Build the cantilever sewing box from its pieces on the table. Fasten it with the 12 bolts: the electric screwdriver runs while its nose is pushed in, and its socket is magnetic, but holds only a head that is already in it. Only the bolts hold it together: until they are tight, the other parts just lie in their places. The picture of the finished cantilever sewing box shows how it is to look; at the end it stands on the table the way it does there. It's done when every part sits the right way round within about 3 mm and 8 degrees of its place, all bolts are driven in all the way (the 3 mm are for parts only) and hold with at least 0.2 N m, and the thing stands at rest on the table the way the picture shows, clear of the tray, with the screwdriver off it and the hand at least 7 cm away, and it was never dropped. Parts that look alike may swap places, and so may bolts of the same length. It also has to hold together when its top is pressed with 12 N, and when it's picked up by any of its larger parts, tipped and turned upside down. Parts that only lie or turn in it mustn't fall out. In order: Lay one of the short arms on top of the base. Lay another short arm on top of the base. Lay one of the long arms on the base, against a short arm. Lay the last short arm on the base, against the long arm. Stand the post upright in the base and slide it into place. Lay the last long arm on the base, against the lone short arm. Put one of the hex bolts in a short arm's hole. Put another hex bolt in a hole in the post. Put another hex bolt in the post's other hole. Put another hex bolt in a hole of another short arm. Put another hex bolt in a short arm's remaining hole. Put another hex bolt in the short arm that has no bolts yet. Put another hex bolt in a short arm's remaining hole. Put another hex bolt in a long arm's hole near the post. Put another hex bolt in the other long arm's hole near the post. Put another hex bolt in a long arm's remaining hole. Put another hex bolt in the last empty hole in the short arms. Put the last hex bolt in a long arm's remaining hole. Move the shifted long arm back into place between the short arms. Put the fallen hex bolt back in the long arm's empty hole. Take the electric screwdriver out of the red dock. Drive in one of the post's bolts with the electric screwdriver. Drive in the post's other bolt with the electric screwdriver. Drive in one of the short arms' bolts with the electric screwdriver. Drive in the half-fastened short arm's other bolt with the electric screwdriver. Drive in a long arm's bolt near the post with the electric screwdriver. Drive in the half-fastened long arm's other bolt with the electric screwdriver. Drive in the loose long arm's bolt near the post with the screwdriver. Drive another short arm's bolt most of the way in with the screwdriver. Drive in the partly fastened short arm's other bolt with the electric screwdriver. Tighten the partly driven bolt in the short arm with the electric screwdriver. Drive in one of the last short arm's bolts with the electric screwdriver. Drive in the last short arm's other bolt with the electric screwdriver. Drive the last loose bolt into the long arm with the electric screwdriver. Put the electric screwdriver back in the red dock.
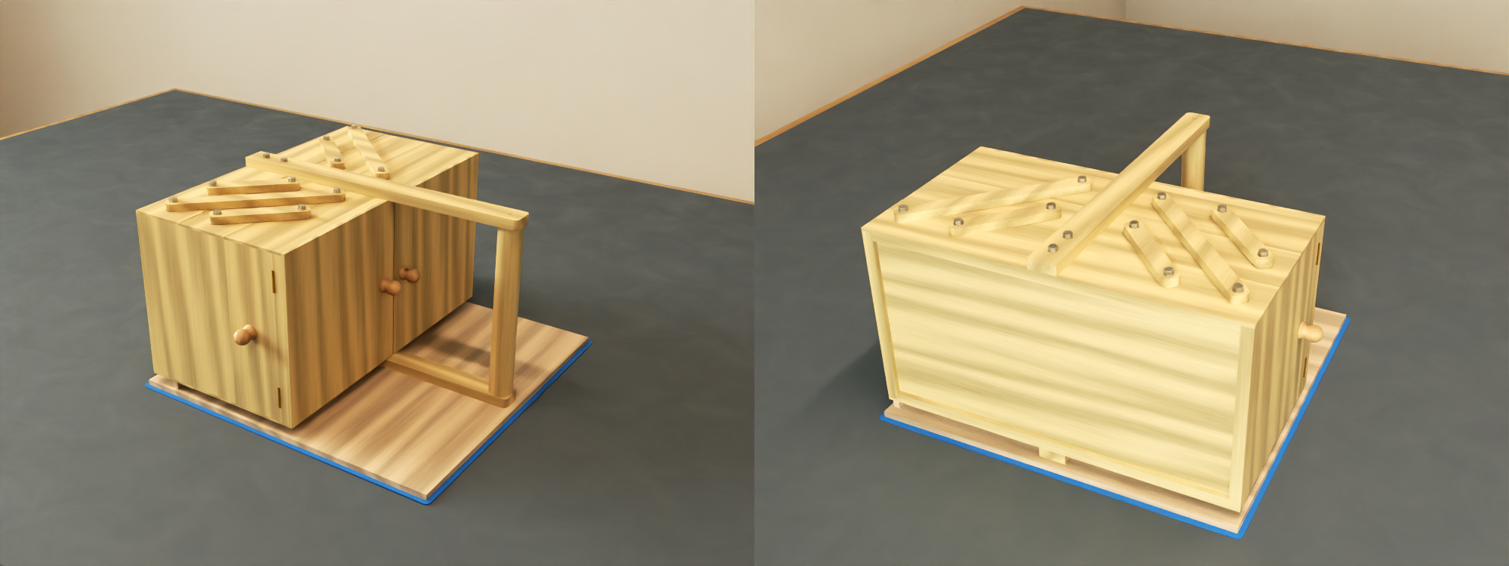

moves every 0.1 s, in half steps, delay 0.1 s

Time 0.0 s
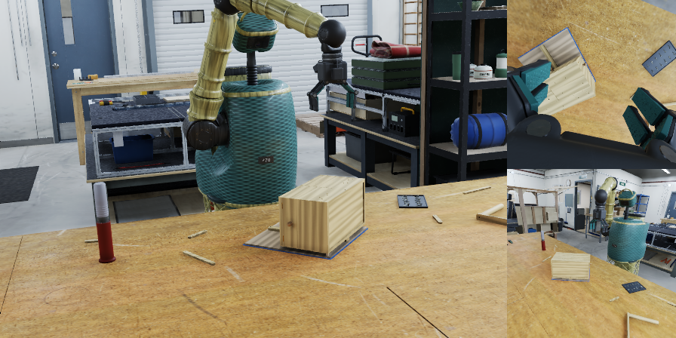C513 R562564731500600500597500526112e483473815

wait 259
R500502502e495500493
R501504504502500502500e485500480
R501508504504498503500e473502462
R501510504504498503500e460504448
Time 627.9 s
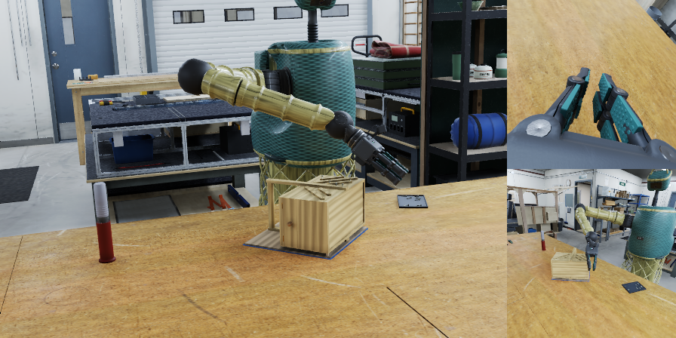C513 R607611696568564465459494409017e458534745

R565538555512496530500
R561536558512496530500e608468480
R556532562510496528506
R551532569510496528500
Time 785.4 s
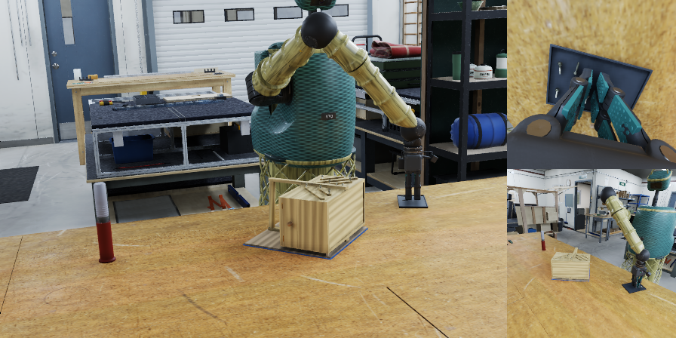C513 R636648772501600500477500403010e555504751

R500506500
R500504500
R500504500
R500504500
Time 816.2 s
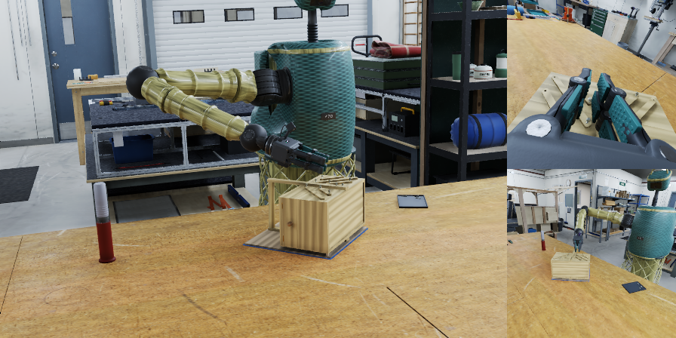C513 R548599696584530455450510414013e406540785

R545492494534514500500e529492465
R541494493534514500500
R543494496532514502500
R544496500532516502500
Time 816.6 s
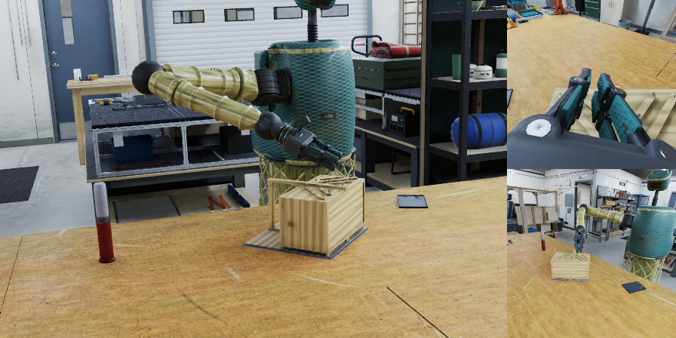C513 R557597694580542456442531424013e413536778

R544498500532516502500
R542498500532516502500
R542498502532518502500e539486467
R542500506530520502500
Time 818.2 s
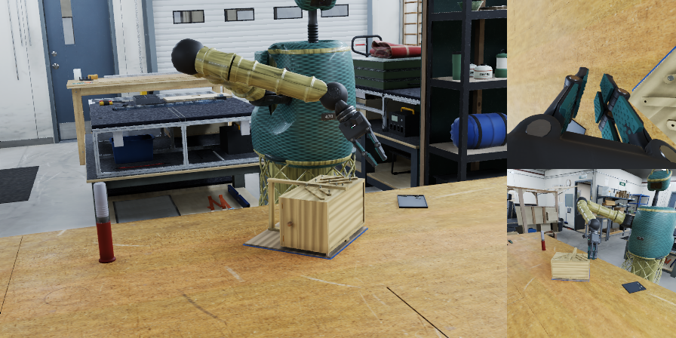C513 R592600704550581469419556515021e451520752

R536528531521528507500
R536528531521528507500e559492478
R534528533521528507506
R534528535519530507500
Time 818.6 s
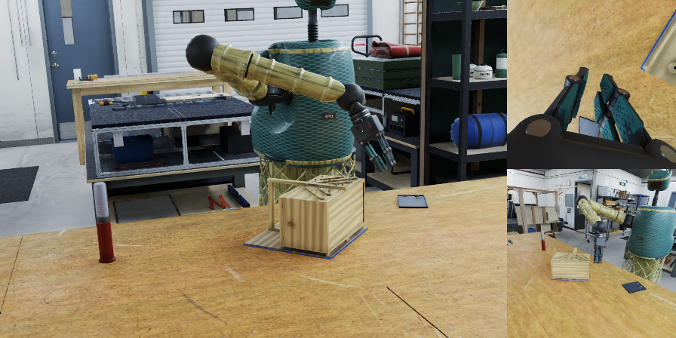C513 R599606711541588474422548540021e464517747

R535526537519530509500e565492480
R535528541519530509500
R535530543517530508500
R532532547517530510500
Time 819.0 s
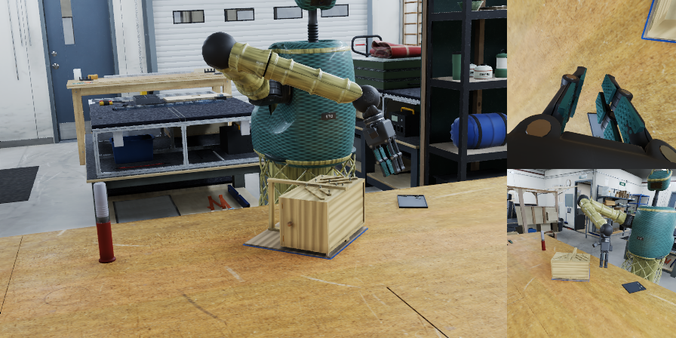C513 R607612718530593479432537563027e477516743

R534530549515530510500e568498487
R534526551515532510500
R534524551515532510500
R533526553513532512500e574500492
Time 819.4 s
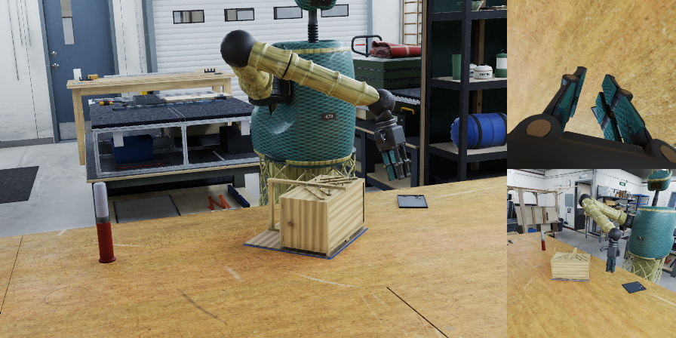C513 R614618729519597484447524581027e492515740

R533530555513532512500
R533530557511532511500
R531526559511532511500
R530526562510532513500e573506500
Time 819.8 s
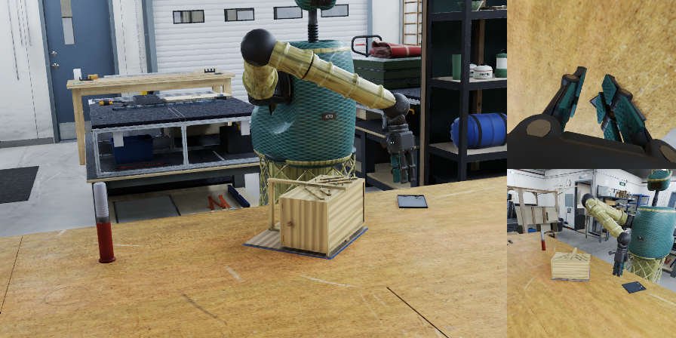C513 R621624740508599490466512593027e508515739

R530526564508532513500
R528530566508532513500
R527530568506532515500e576510504
R527528572506532515500
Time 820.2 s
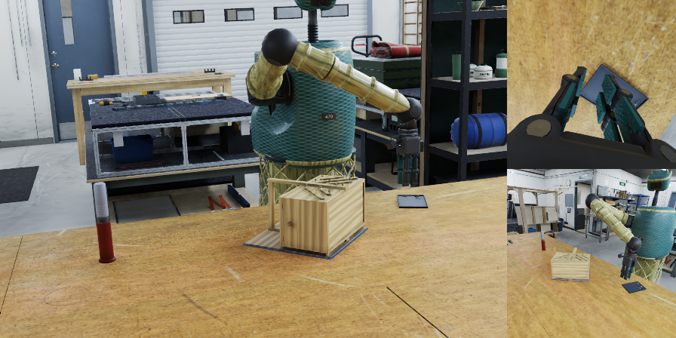C513 R627630754497600496489504599027e524515739

R529528572504532515500
R525528570504530515500e575514514
R523526568504528513500
R519526555503524510500
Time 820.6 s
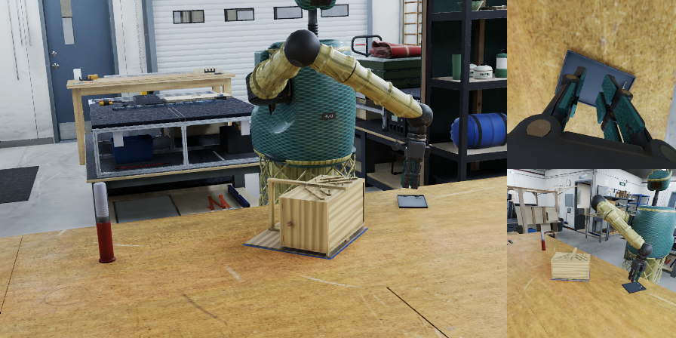C513 R633637769485599501513501599027e542518742

R515526540501518508500e545518508
R510524528501512506500
R506518517501508504500
R503512508
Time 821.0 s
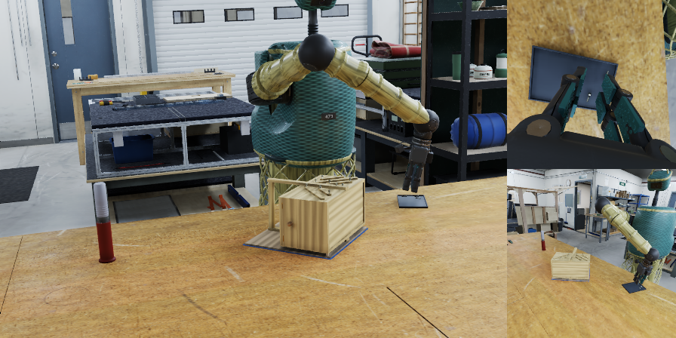C513 R636642778479598505527501596027e552521744

R502506502
hold
R500502500
hold
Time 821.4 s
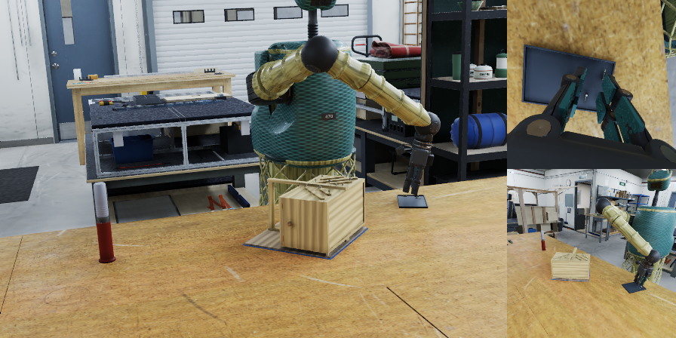C513 R637644779478597506528501596027e553522744

hold
hold
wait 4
Re514474514
Re530446530
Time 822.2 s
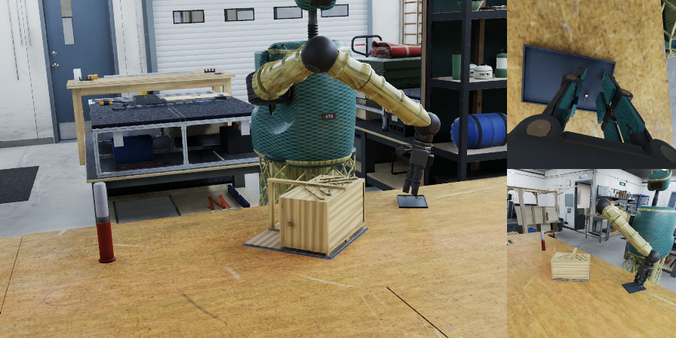C513 R637644780478597506528501596027e553522744

Re537434539
Re539436541
R500498500e539440543
Re540444546
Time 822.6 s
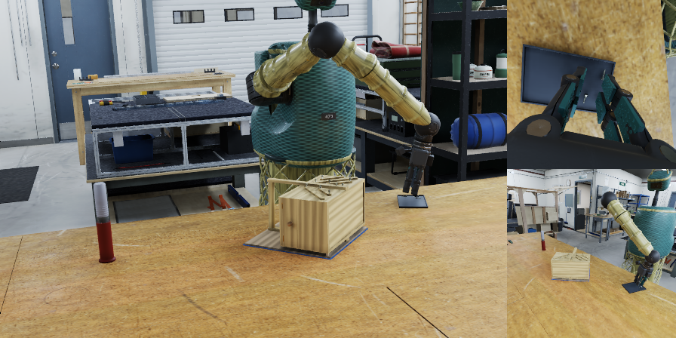C513 R637644780478597506528501596027e561510751

Re540448548
Re540452550
Re533462543
hold
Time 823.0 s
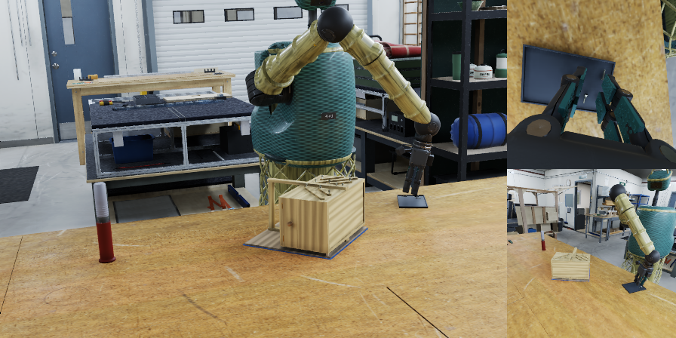C513 R637644780478597506528501596027e569499761

hold
hold
hold
hold
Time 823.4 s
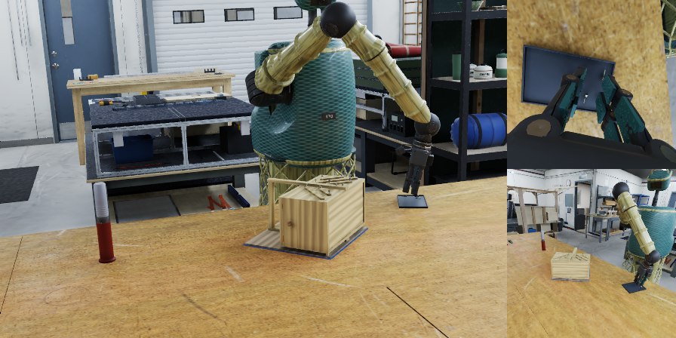C513 R636644780478597506528501596027e571497764

R500500500
hold
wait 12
R500500500500500500495
R500502500
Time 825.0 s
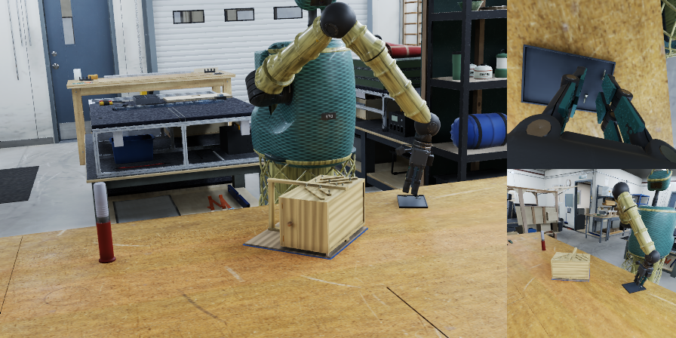C513 R637644780478597506528501596027e571497764

R500506498500498500487
R500508498
R502508498
R502508500
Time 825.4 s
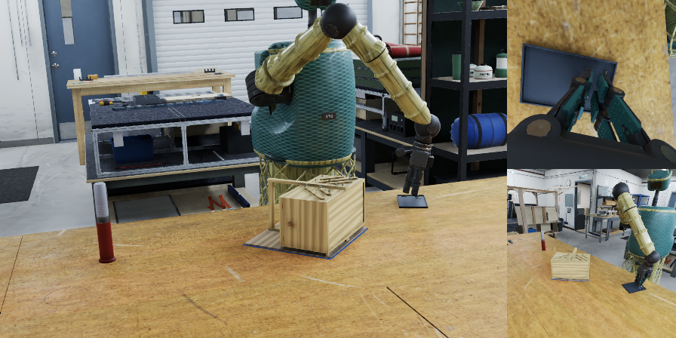C513 R637645779478597506527501596010e572497764

R502510500
R500510502
R500510502
R500508502
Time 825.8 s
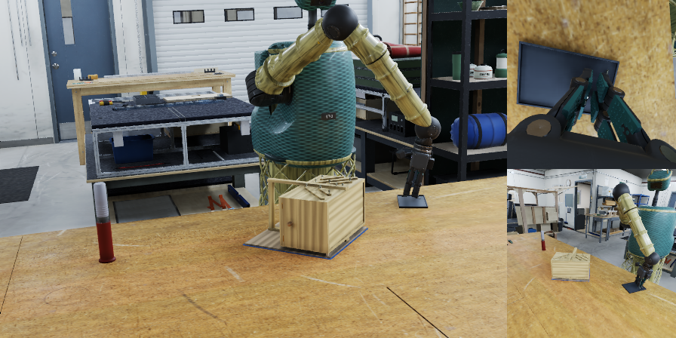C513 R637647779478597506527501596010e573499764

R500508500
hold
R500504500
hold
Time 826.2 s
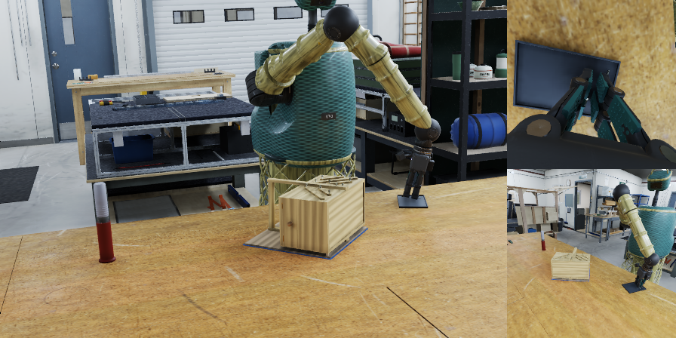C513 R637649779478597506527501596010e574500764

R500500500500500500495
R500500500500500500495
R500500500500500500495
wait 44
R500498500
R500494500
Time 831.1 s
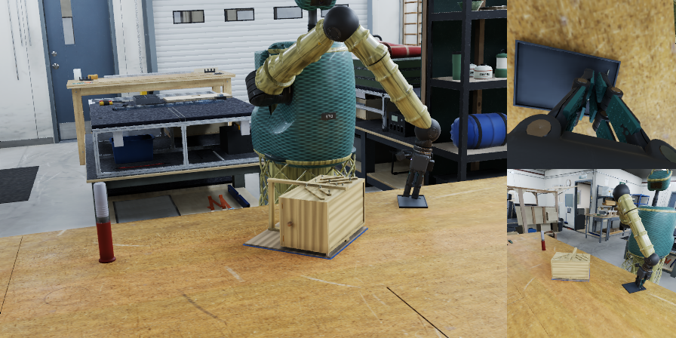C513 R637649779478597506527501596006e574500764

R498488500
R495482493500504498500
R492476487501508496500
R485470478499514492500
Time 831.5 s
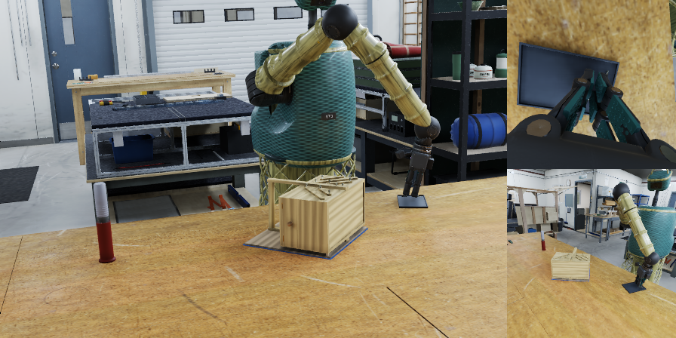C513 R636647779479598506528500596006e572498764

R478466469500518488500
R471464460502524486500
R466466451502528484500e415476475
R464468449502530482500
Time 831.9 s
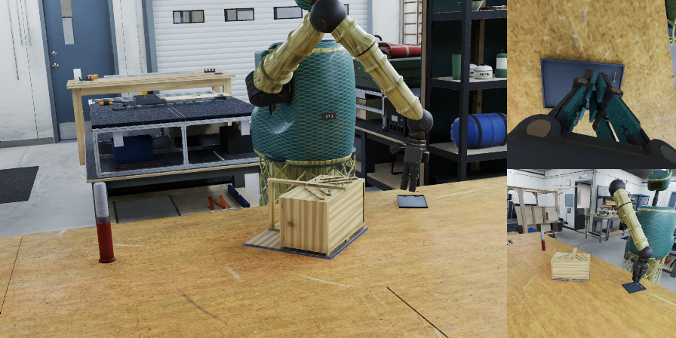C513 R632640772488599508541498591006e561491761

R462468449504532482500
R460464450506532483500
R460464450506532483500
R458464450506532485500
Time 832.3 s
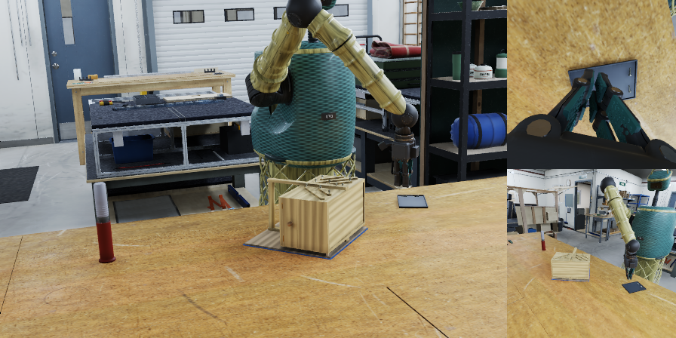C513 R624632761503599512560489579006e541487757

R458466450508530485500e395498482
R460466450508530483500
R460468450510530483500
R462466451512532485500
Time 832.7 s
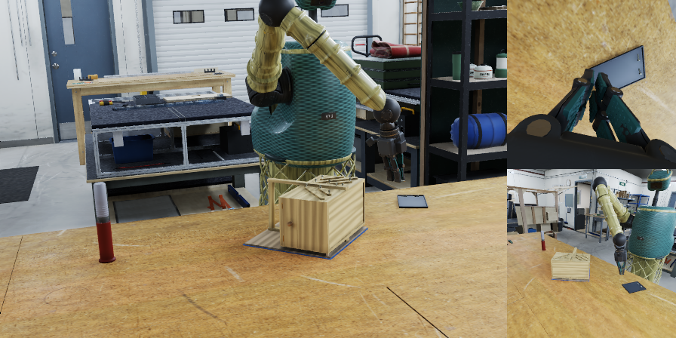C513 R615625751518597515574476563006e519485754

R464466451512530485500e393524488
R462468451514530484500
R458470452516530484500
R458468450516528486500
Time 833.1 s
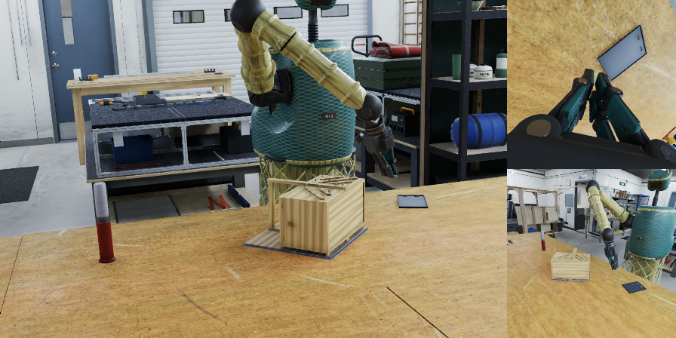C513 R607618740533593518583462542006e496490751

R460466448516528486500
R461466446518528484500
R458466448518528484500
R458466448520526485500
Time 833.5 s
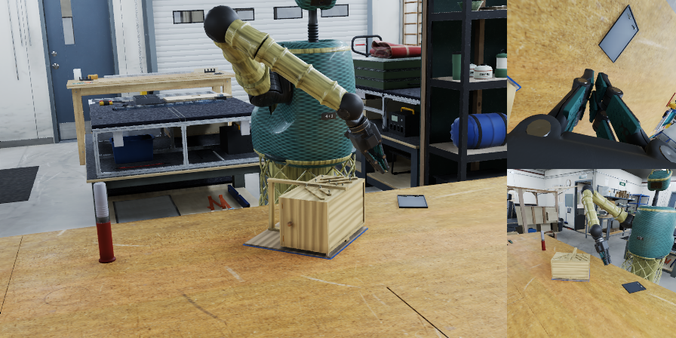C513 R598611729547586520584449518006e475497752

R462466449520526486500
R464470451522526487500e428548509
R462472451524524485500
R460474450524524485500
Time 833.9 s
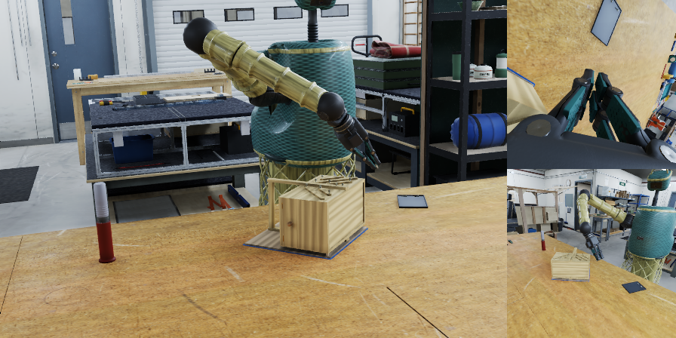C513 R589604718560577522580440493006e458506754

R460478450524524485500
R464484451524522485500
R464492449526520485500
R463496447526520485500
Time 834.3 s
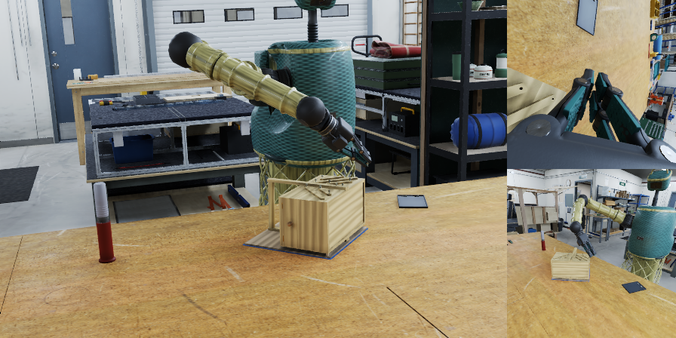C513 R581599707572565523569435469006e447516756

R461496446528520486500
R460494448528520486500
R462494449528518488500
R462492449528516486500
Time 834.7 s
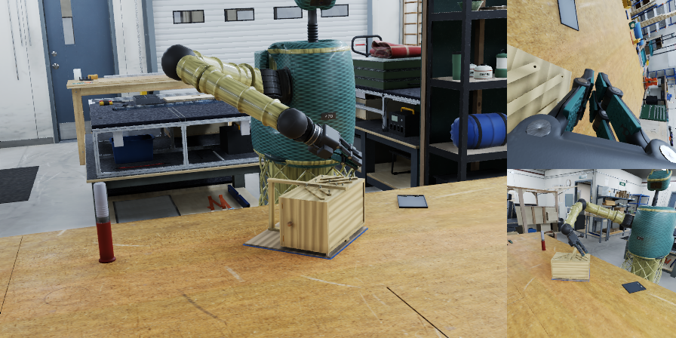C513 R572598696582552524556437446006e441525757

R460492448530516486500e484544498
R458496450530514486500
R458496450530514486500
R462498451532512486500
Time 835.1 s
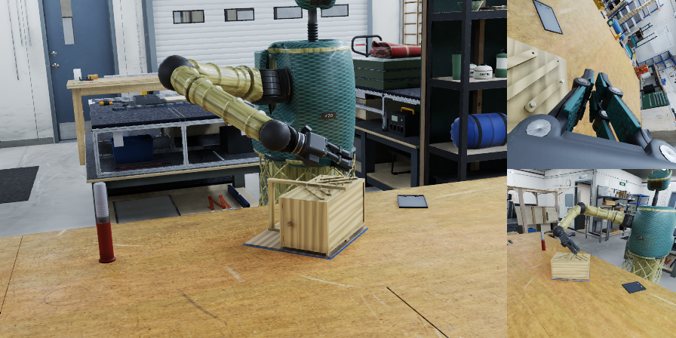C513 R563596685589538525543447427006e438533756

R464496451532512486500
R464498451532510486500
R462498451532508486500
R462498451532508486500
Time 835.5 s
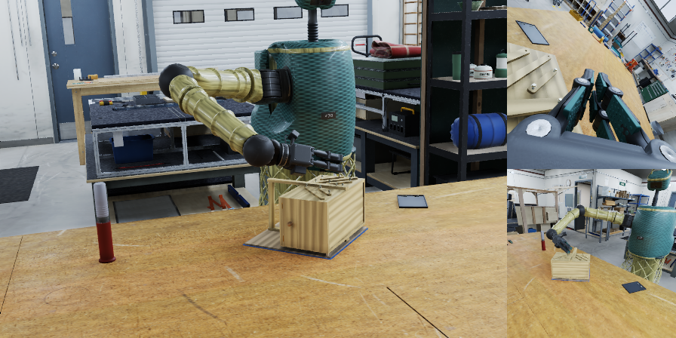C513 R554596674594523524532462413006e438540754

R464498451532508486500
R464502451532506486500
R466506451530504486500
R471512460526504487500e520544485
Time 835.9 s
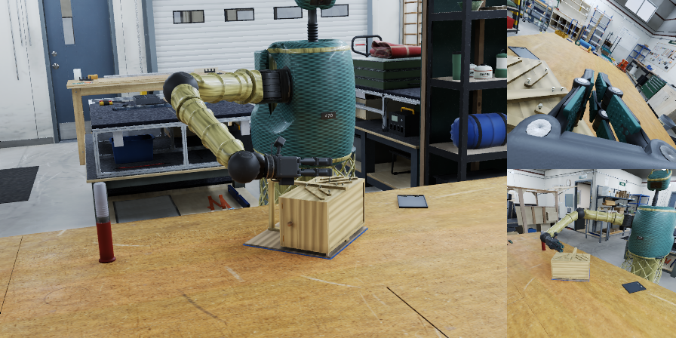C513 R546595663597508523524481405006e442547751

R478516471521504491500
R485514480515502492500
R492510487511500495500
R499510494
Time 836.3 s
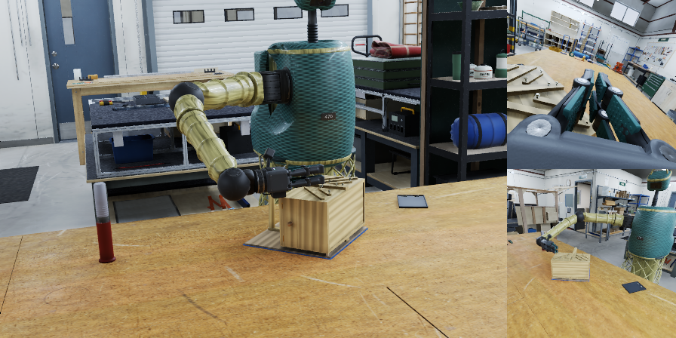C513 R540598656598497522522495402006e446554748

R500504500
R500500502500502498500
hold
R502500500
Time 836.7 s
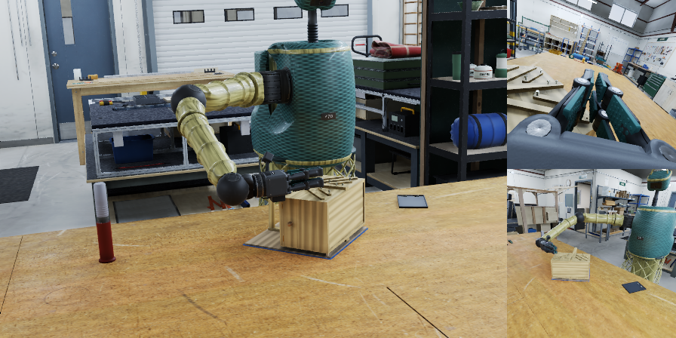C513 R540600655598495521521498402006e447556748

hold
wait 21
R502500500
R502504498
R503508494
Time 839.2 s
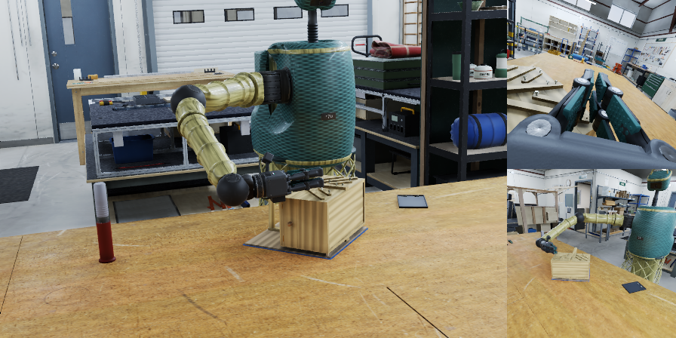C513 R540600655598495521521498402006e447556748

R501512490
R501514490
R503514494
R500510498
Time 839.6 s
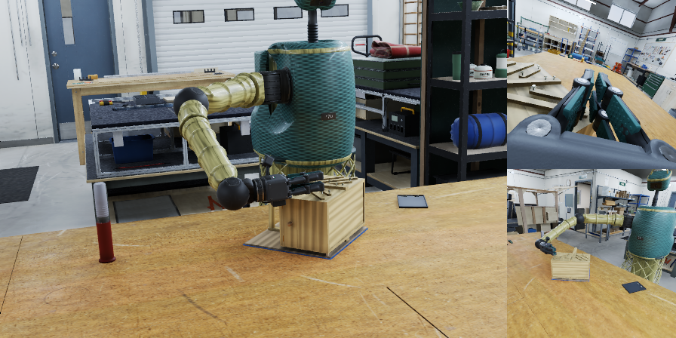C513 R540603653598495521521498402006e450558746

hold
R500502500
hold
hold
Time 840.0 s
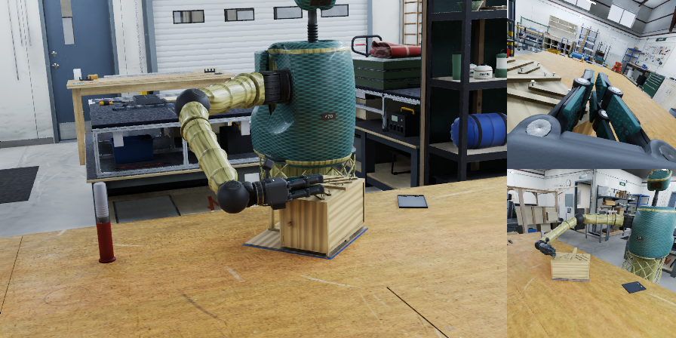C513 R540604652598495521521498402006e451559746

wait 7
R502500500
R502502500
hold
R502502502
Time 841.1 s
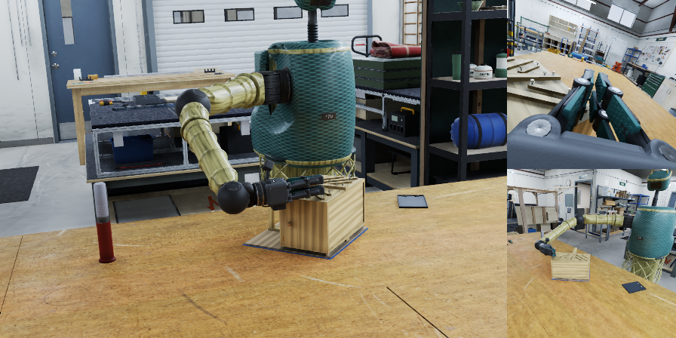C513 R540605652598495521521498402006e451559746

R502502502
R500502502
R500502500
hold
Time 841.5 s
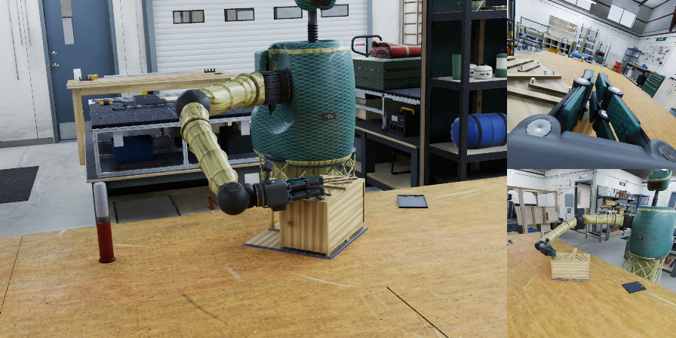C513 R540605652598495521521498402006e451560746

hold
hold
hold
Re511482493
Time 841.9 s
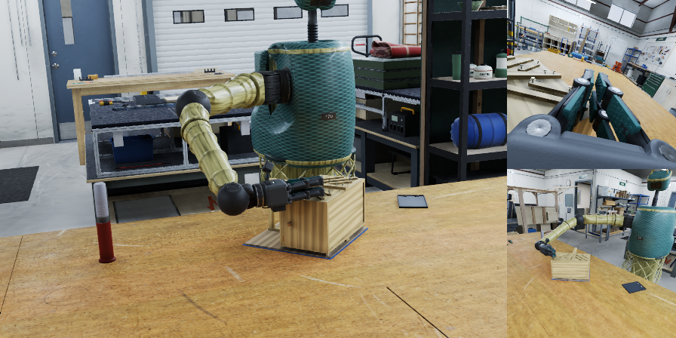C513 R540605652598495521521498402006e451560746

hold
hold
hold
hold
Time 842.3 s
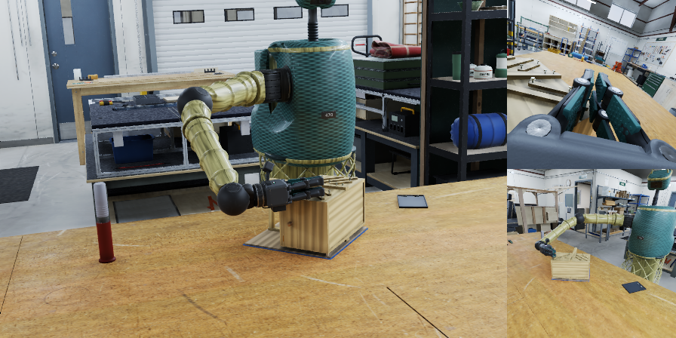C513 R540606652598495521521498402006e452558745

hold
R502500502
R502504502
R502508502
